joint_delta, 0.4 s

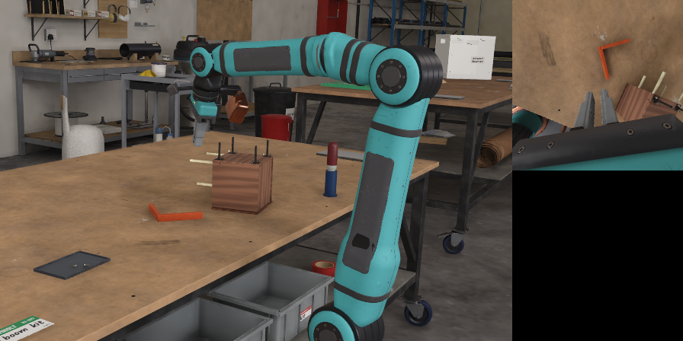R joints 9 -14 109 -5 70 122, 561 -95 249, 25 -12 -96, 73 -63 27, 12. Base. Camera -501 1337 555, 51 -83 -21, -85 -53 3

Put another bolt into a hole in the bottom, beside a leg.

R347518478433544576500 B500500500
